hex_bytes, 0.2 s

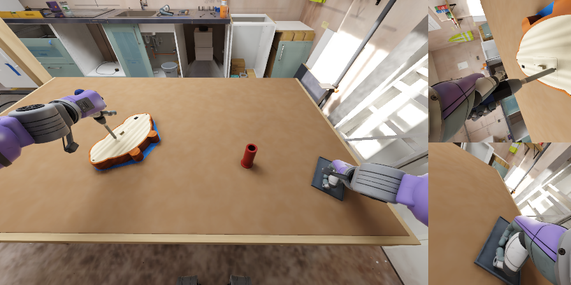R 397 490 231, -1 100 0, 56 0 83, 0, tips 18 37 106, 19 57 108, 6 44 74, -10 41 66. L -439 305 426, -71 37 60, -65 -4 -76, 0, tips 64 -97 79, 21 -30 74, 5 -28 62, -11 -27 54. Base. Head 0 50. Camera 1249, 0 77 64, 100 0 0

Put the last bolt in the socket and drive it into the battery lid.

800800800800800800FFF80080080080D7D2803800800800800800800800800800800800800FEE800800800800800800800800800800800800800800800800800
